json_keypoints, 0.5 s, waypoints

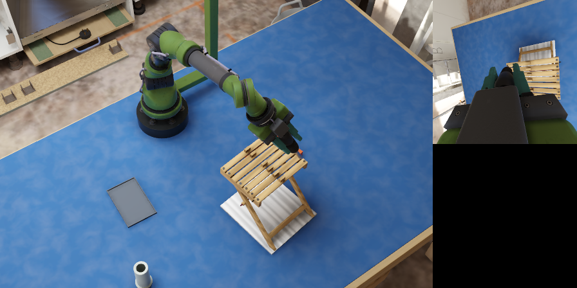R 513 81 383, 33 45 -83, 13 -89 -43, 33. Camera 1139 -574 1605, -48 33 -81, 57 82 0
{"arm": {"points": [473.2, 26.9, 482.8, 509.0, 104.6, 394.7, 516.0, 57.8, 371.9]}}

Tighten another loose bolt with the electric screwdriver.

{"arm": {"points": [465.8, 3.2, 513.2, 507.2, 44.0, 407.7, 510.2, 24.2, 403.2]}}
